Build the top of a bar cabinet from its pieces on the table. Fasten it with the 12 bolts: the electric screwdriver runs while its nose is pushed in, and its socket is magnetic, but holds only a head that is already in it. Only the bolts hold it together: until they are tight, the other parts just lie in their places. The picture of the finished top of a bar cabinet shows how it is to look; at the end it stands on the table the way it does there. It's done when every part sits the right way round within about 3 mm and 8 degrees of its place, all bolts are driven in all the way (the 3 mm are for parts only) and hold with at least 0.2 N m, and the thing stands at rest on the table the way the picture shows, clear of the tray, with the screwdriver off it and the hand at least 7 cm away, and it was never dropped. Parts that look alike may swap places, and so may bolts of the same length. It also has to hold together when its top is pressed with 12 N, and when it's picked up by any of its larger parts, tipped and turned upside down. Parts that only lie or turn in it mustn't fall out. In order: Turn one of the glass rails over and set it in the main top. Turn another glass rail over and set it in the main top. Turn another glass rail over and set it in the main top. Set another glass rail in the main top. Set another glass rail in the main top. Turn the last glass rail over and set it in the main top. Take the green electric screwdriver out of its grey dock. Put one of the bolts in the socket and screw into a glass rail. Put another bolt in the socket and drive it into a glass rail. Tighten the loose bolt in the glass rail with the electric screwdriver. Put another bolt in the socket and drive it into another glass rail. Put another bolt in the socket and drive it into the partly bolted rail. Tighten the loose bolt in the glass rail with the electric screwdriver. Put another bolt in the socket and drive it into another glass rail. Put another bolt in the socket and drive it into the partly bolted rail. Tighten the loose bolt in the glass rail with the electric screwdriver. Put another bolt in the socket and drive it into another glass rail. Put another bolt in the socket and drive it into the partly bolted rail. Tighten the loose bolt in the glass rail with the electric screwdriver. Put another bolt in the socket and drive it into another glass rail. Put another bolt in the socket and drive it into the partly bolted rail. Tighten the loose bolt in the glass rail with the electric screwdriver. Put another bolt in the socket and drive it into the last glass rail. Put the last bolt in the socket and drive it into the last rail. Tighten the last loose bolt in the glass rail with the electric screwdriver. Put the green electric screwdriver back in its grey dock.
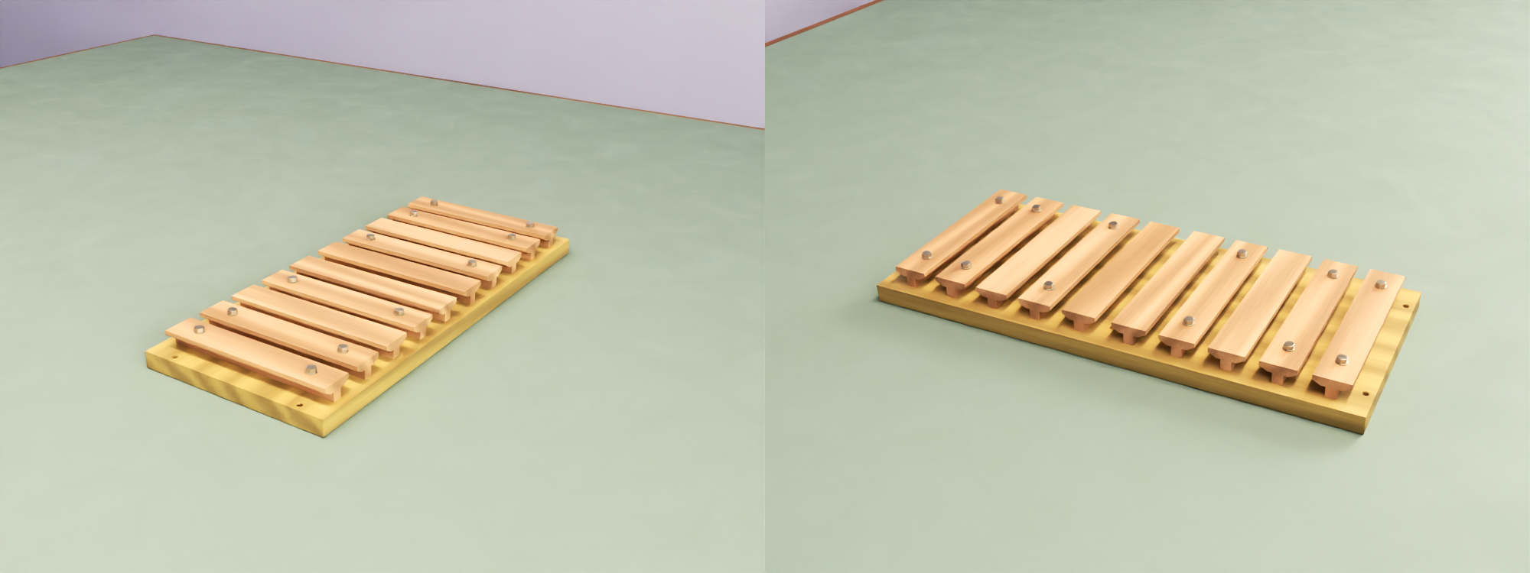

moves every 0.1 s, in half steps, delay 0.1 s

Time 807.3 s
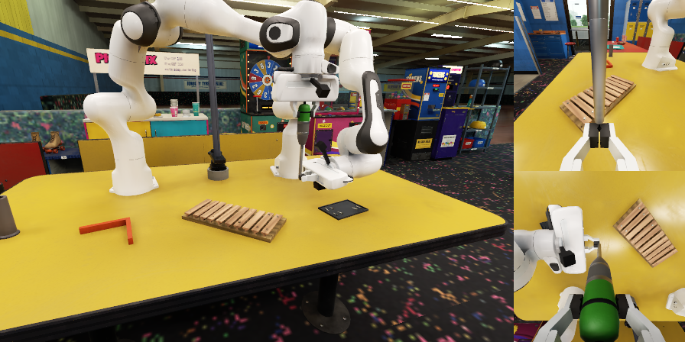C517 R536518445500600502405500470036e421453474 L537567445405512471470500596002e576452511

hold
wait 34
L500500500500500500514
L500500500500500500509
hold
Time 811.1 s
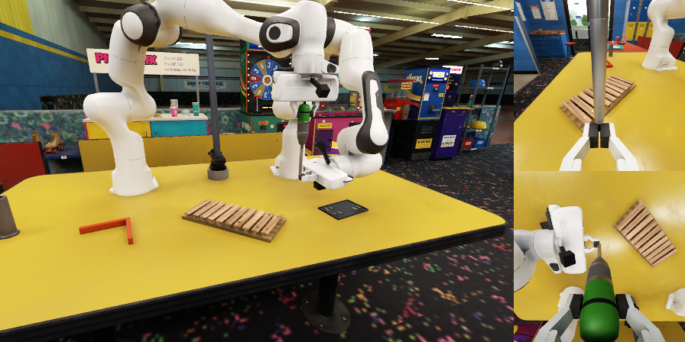C517 R536518445500600502405500470036e421453474 L537567445405512471470500596002e576452511

hold
hold
Le515502507
Le529506515
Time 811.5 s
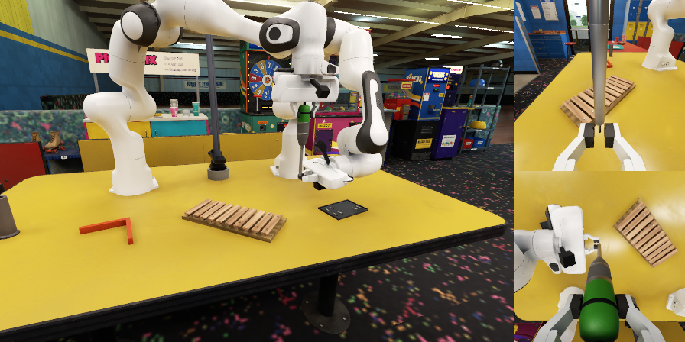C517 R536519445500600502405501470036e421453474 L536567445405512471471500596011e577452511

L500500500e538508518
Le540510521
Le541512523
Le543514524
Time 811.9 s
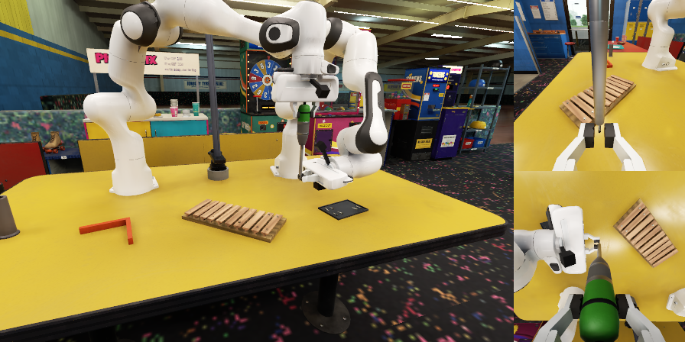C517 R536519445500600502405501470036e420453474 L536567445405512471471500596011e583454514

Le544516526
L504498501e540516525
R500494500 L517498505
R500492500 L535498509501504498500
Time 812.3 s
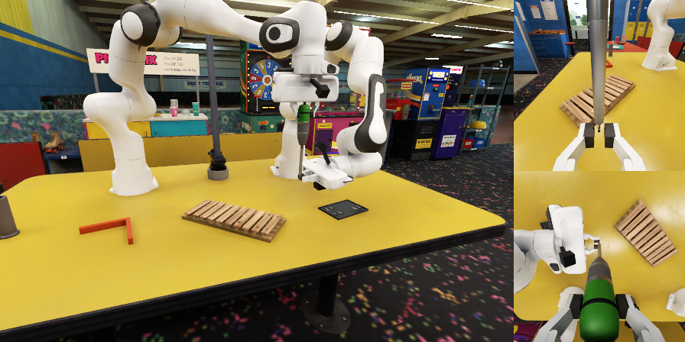C517 R536519445500600502405501470036e420453474 L537567446405512471471500596011e593457521

R500490500 L554500515503514490500
R498488499 L555498517503528482500
R494480498 L536496513504542474500
R480484496 L516492509502552467500
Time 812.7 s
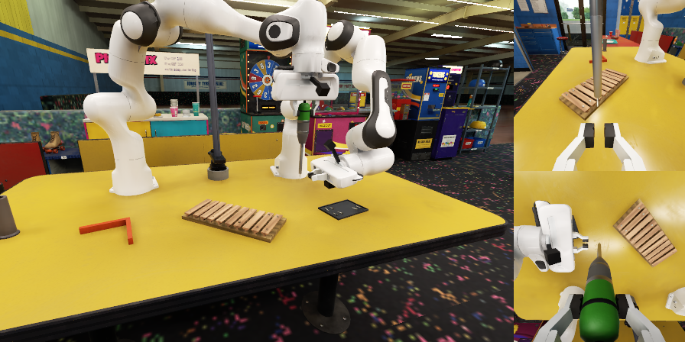C517 R536517445500600502405501470036e420453474 L547566449403521484484500599011e590455521

R456508493 L506492506500554465500
R436532489 L507492504497554463500
R424542487 L507492504492556464500
R420540488 L508490502490556465500
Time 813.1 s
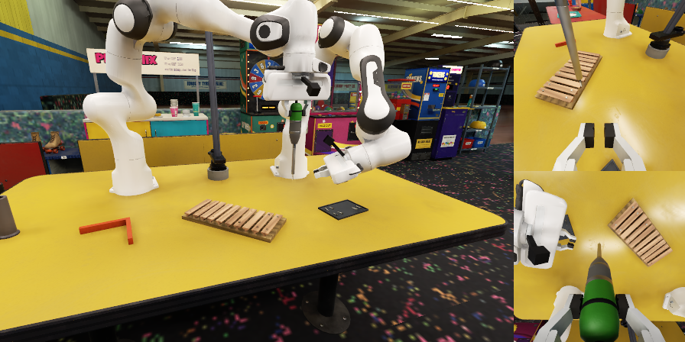C517 R526520443500600502405501469036e411446477 L550565450413545520522500597011e582451518

R419540490 L508492502487556467500
R419544490 L510494503483556467500
R423546486 L510494503480556471500
R429548486 L508494500479556475500
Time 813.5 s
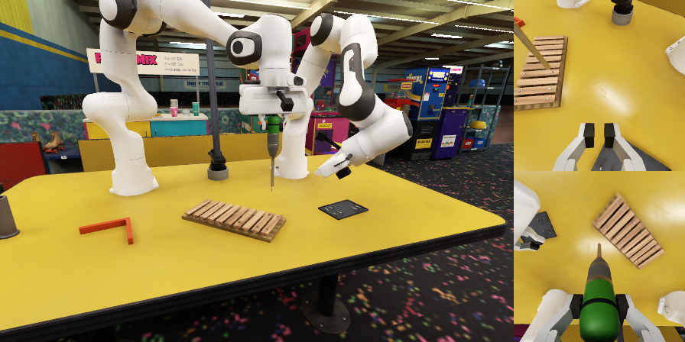C517 R509530441501600502405501469036e401441482 L552563451439566544559500581011e573448517

R443548489 L506496500478556476500
R461542492 L507496498475556480500e464482514
R479532493 L508496500474558483500
R492522498 L511498499473558485500
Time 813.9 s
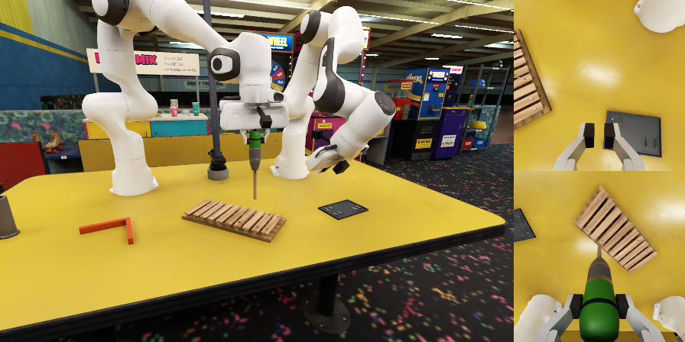C517 R499539439500600502405501469036e399440483 L554563451466580550583500556011e568445518

R498510499 L509498499474558488500
L508500496473558492500
L508502496474560496500e470482530
L509502499475560499500e473484533
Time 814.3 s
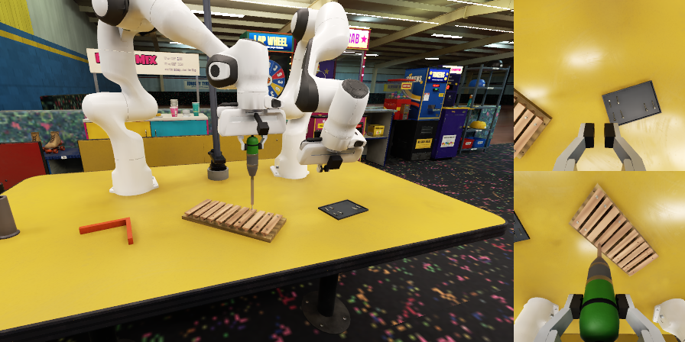C517 R498542438500600502405501469036e399440482 L556562450496591540599500510011e558440524

L510504501477558501500
R500498500 L508504500478558504500
L509508499479560506500
L508508496481560507500
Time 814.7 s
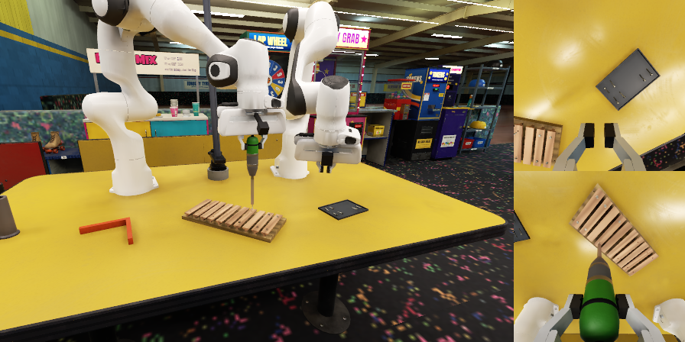C517 R498542438500600502405501470036e399440482 L558563450509597524594500466011e550438530

L508510496483560507500
L507510498484560510500
L509510499488560511500
L509512499491560510500
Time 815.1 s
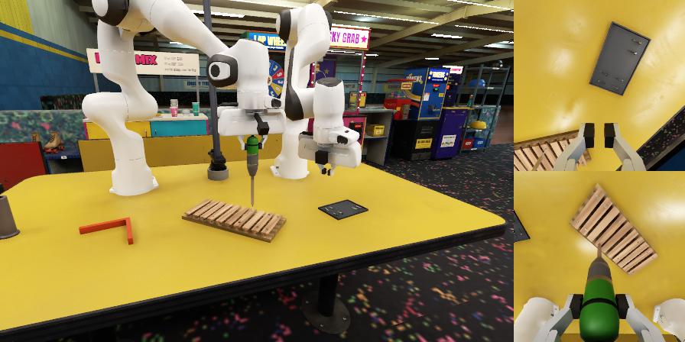C517 R498542438500600502405501469036e399440482 L560565449510599510573500432011e547437532

L507514498493560510500
L506516500495562509500
L507518498498562508500
L506520500498562506500
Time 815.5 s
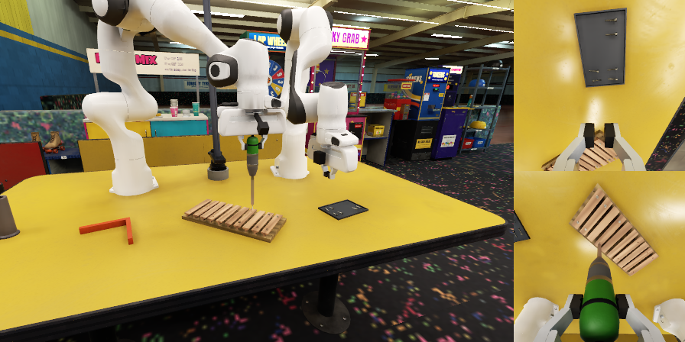C517 R498542438500600502405501469036e399440482 L561568449505600501535500406011e548437532

L506522500498562506500
L507522498499562504500e546510485
L508522500501562503500
L508522500499560502500
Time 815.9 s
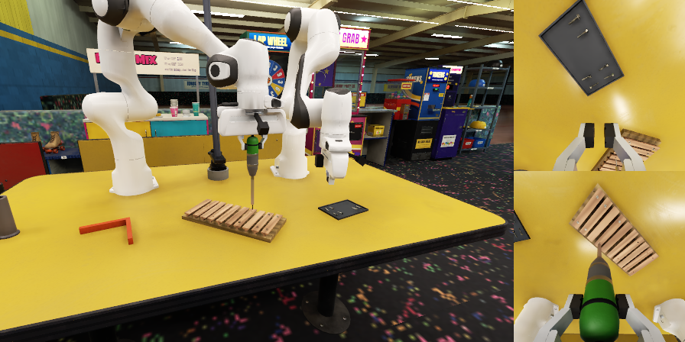C517 R498542438500600502405501469036e399440482 L563573449501600500483500401011e559439528

L507524498499562502500
L509526499500562500500
L509524499500562500500
L513528500500558500500
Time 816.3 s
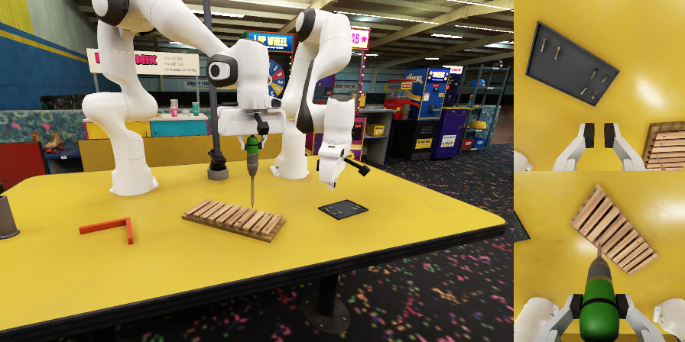C517 R498542438500600502405501469036e399440482 L565578449500600500440500420011e568443525

L521538498500552500500
L528546498500540500500
L527542500500522500500
L521528500
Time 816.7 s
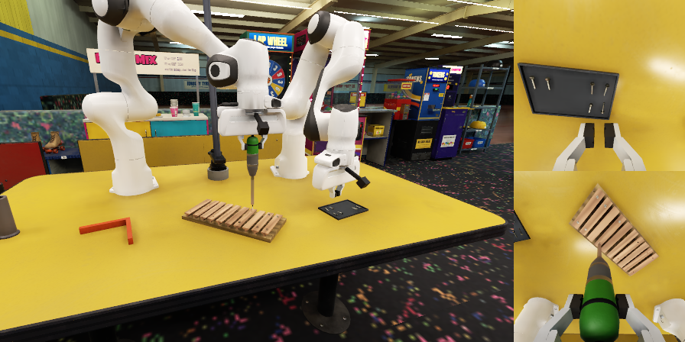C517 R498542438500600502405501469036e399440482 L569587448500600500416500446011e579449520

L510512501500500500500
hold
hold
L502500501
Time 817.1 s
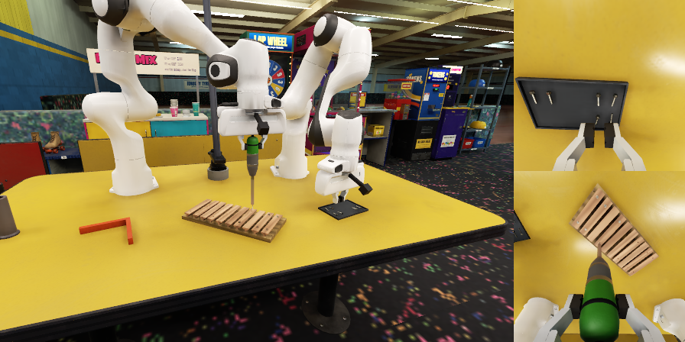C517 R498542438500600502405501469036e399440482 L571589448500600500415500447011e580450519

hold
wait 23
R500500500
R496508501
R494512500
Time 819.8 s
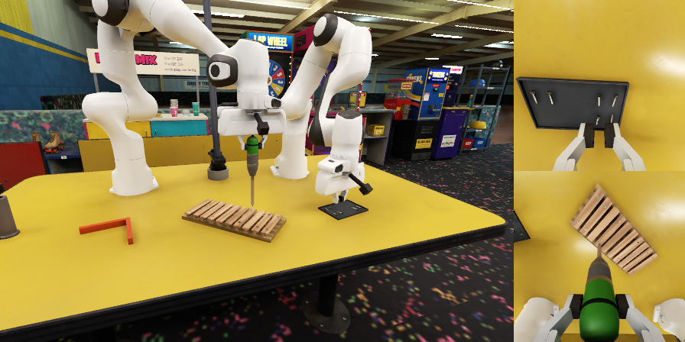C517 R498542438500600502405501469036e399440482 L571589448500600500415500447011e580450519

R496508499
hold
hold
hold
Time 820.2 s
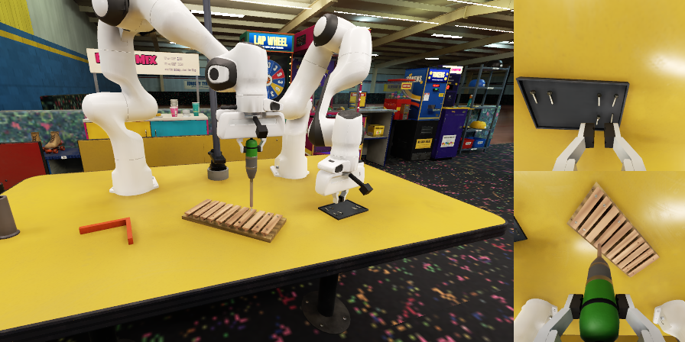C517 R497544438500600502405501469036e400440482 L571589448500600500415500447011e580450519

hold
hold
hold
hold
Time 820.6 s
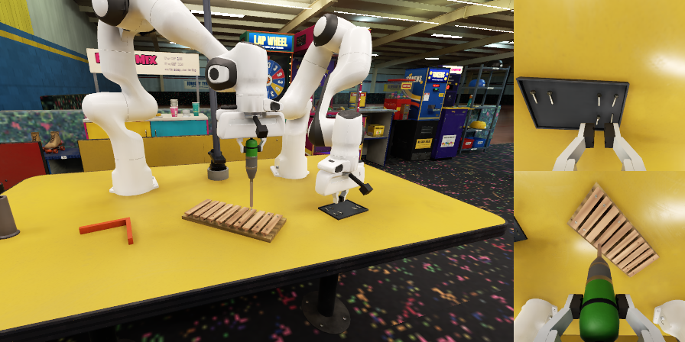C517 R497544438500600502405501469036e400440482 L571589448500600500415500447011e580450519

hold
R500500500
R502504501
R503508499
R503510499
R503510499
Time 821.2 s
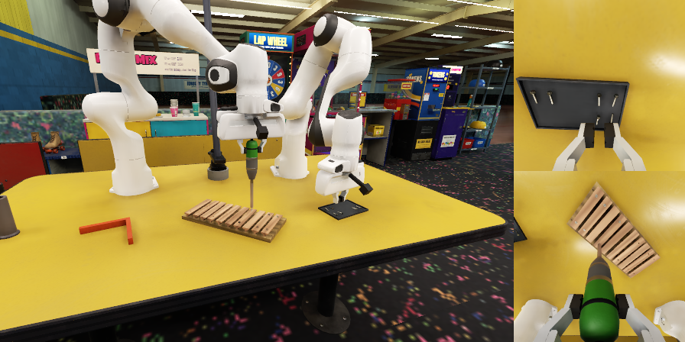C517 R498545438500600502405501469036e401441481 L571589448500600500415500447011e580450519

R502506501
R502502501
hold
hold
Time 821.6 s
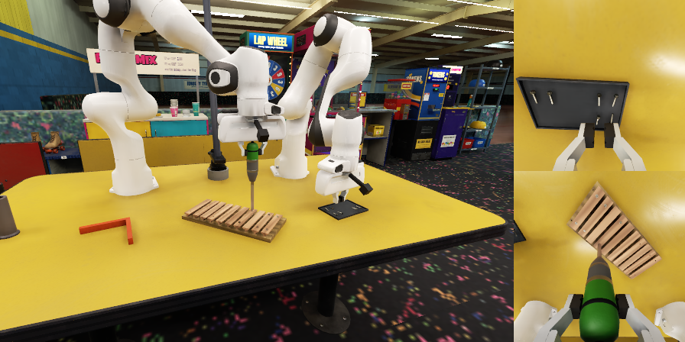C517 R498546438500600502405500470036e401441480 L571589448500600500415500447011e580450519

hold
hold
hold
hold
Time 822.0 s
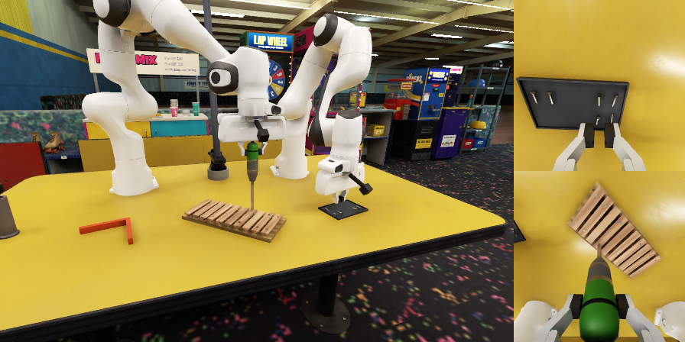C517 R498546438500600502405500469036e401441480 L571589448500600500415500447011e580450519

hold
hold
hold
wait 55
R500502500 L501506498
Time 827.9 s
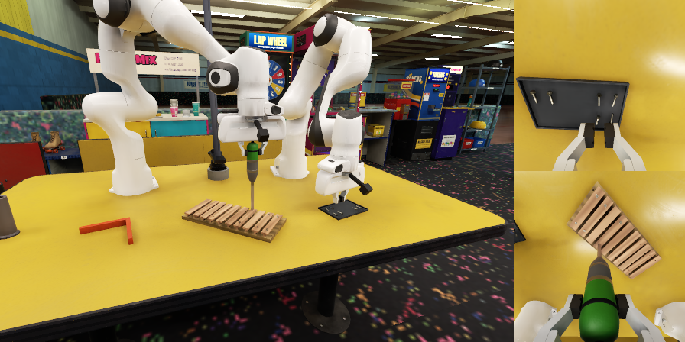C517 R498546438500600502405500469036e401441480 L571589448500600500415500447011e580450519

R500504500 L501516498
R500506500 L501530498
R500510500 L503540497
R500512500 L503540497
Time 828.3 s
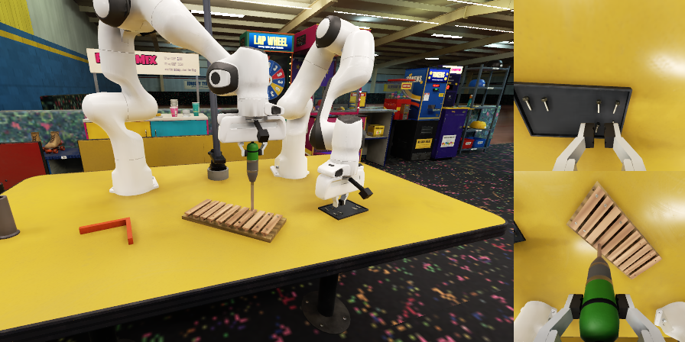C517 R498547438500600502405500470036e401441480 L572594448500600500415500447011e582452517

L502530501
R500510500 L500516500
hold
hold
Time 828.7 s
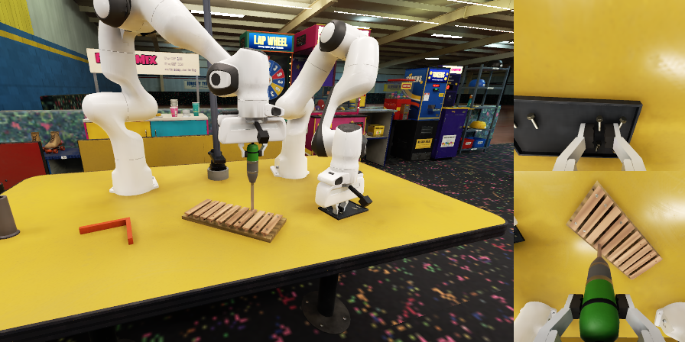C517 R498547438499600503405500469036e402441480 L572599447500600500415500447011e585457512

L499500502500500500496
hold
R497508501
hold
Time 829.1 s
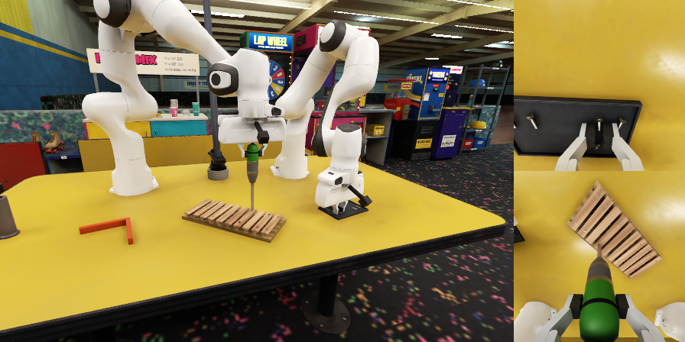C517 R498548438500600502405500469036e402441480 L572599448500600500415500447004e584456512

hold
hold
hold
R500510500
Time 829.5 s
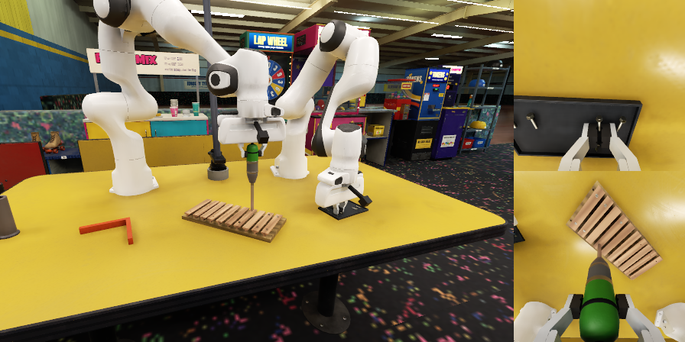C517 R498548438500600502405501469036e401441480 L572599448500600500415500447004e584456512

hold
L501500498
R500510500 L501500496
L501500496
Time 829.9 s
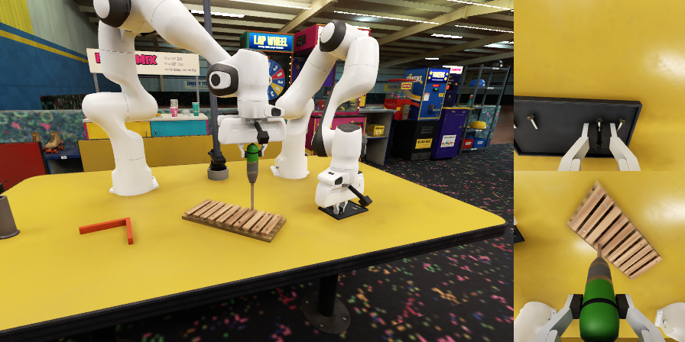C517 R498548438499600503405500469036e402441480 L572599447500600500415500447004e585457512

R499510502 L501498496
L503498497
R497510501 L503500497
L501502496
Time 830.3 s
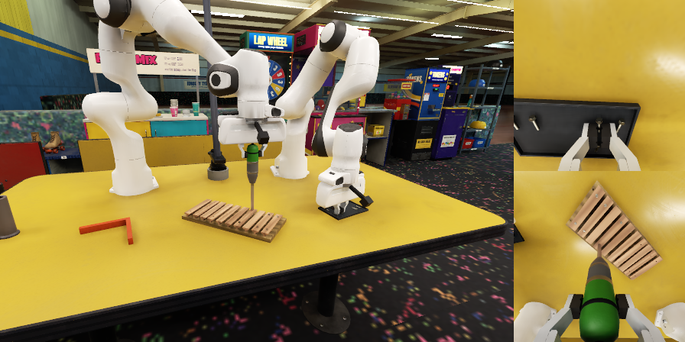C517 R498548438499600502405500469036e402441480 L573599447500600500415500447004e585457512

hold
R498510499
hold
R499510502 L501500498
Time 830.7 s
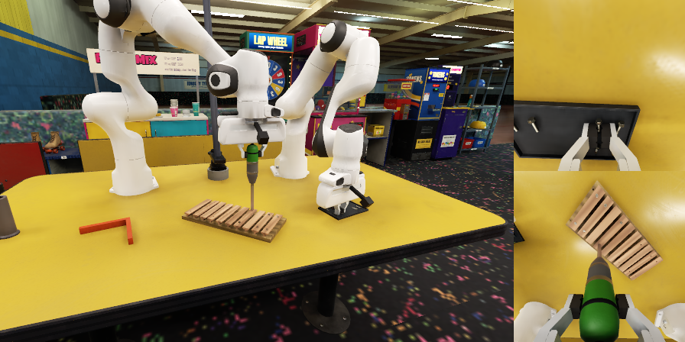C517 R498548438500600503405501469036e402441480 L573599446500600500415500447004e585457512

hold
hold
hold
hold
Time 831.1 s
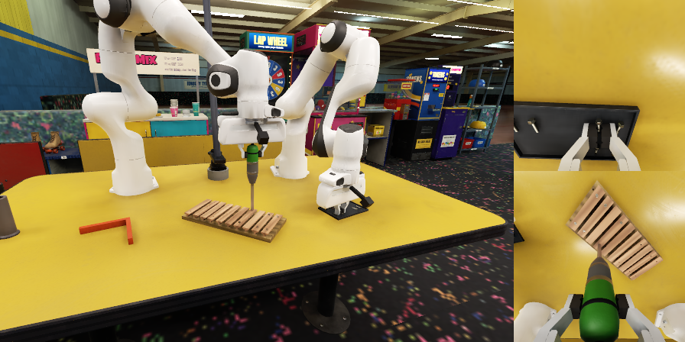C517 R498548438500600502405500469036e402441480 L573599446500600500415500447004e585457511

R498508499
hold
R498510499
R500510500
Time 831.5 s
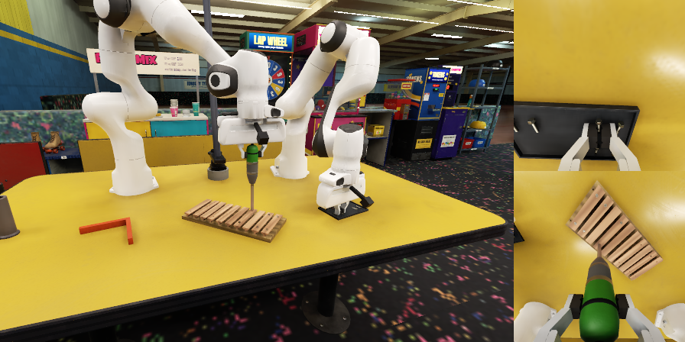C517 R498548438500600502405501469036e402441480 L573599446500600500415500447004e585457511

hold
hold
hold
hold
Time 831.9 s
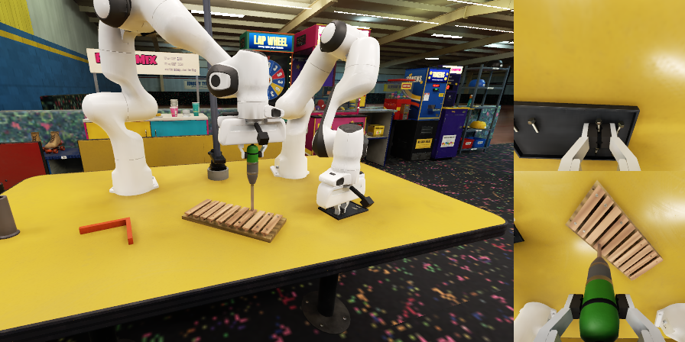C517 R498548438500600503405500469036e402442480 L573599446500600500415500447004e585457511

hold
R500510500
hold
hold
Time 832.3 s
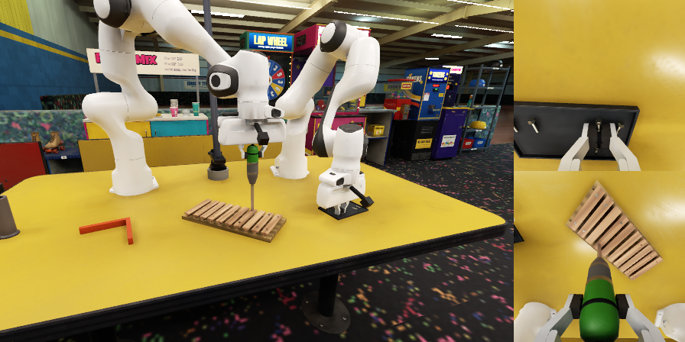C517 R498549438499600503405500469036e402442479 L573599446500600500415500447004e585457511

R499510502
hold
hold
hold
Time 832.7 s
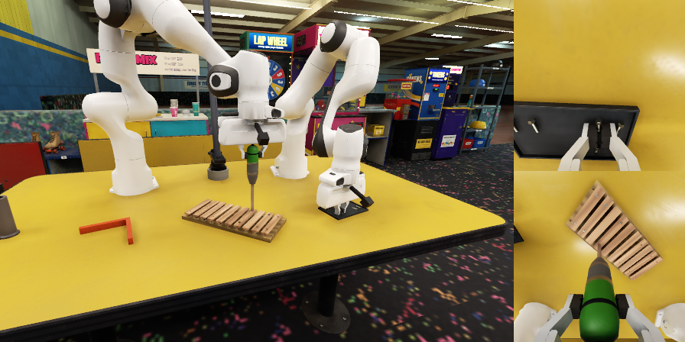C517 R498549438499600502405500469036e402442479 L573599446500600500415500447004e585457511

hold
hold
hold
hold
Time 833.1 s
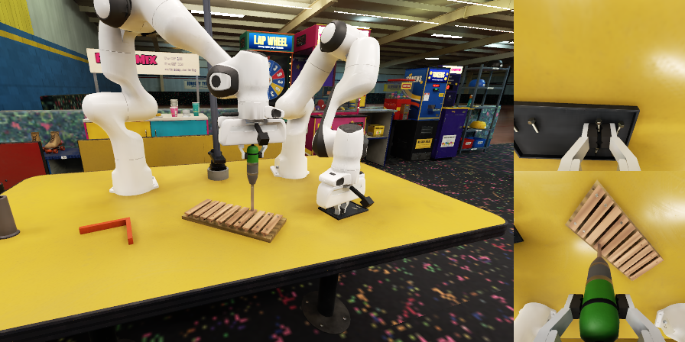C517 R498549438499600502405500469036e402442479 L573599446500600500415500447004e585457511

hold
hold
R500508500
hold
